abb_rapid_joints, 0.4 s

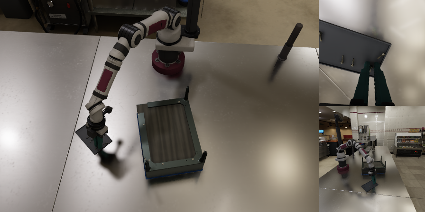R joints 28 62 67 -12 45 -11, 500 -266 17, 19 -10 -98, 49 87 0, 9. Camera 981 36 1108, -54 -5 -84, -8 100 0
MoveAbsJ [27.9,61.6,67.2,-12.0,45.4,-10.6], vmax, fine, tool0;
g_MoveTo 8.7;

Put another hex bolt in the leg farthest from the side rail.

g_MoveTo 0.0;
